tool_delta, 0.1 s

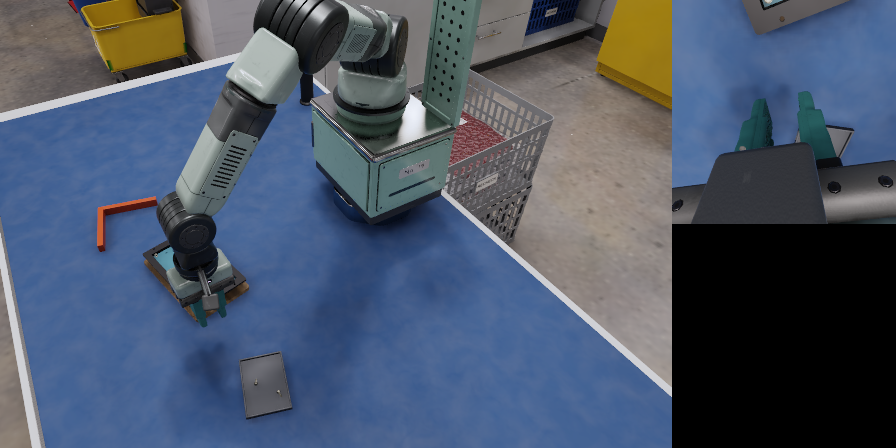R -226 763 574, 0 100 0, 82 0 57, 26. Camera 1602, 0 69 72, 100 0 0

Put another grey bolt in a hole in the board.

R453498509500500502500
